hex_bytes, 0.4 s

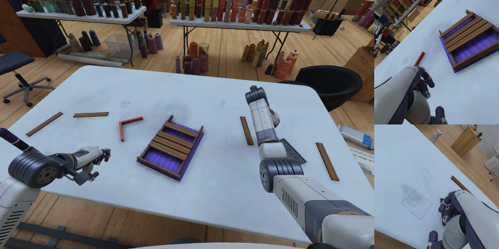R 391 615 515, 0 100 0, 100 0 -6, 26, tips 16 19 106, 17 75 107, 6 44 74, -10 40 66, -21 39 60. L -314 551 257, 1 100 -1, -29 0 -96, 26, tips 16 -18 106, 16 -76 107, 6 -43 74, -10 -40 66, -21 -39 60. Base. Head -3 49. Camera 683, 0 76 65, 100 0 0

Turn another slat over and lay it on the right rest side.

800800800800800800BBB800800800800800800800800800800800800800800800800800800800800800B9A80080080080080080080080080080080080080080080085C9EB89C800800
